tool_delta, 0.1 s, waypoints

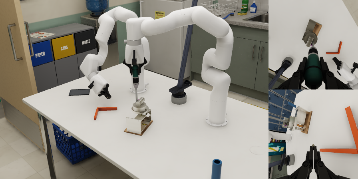R -210 850 1762, 57 52 -63, -63 77 6, 2. L -23 618 1581, -1 100 -1, -100 -1 3, 33. Camera 953, -2 42 91, 100 5 0

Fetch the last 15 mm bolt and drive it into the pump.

R511486513508504473498 L500500503500501500467
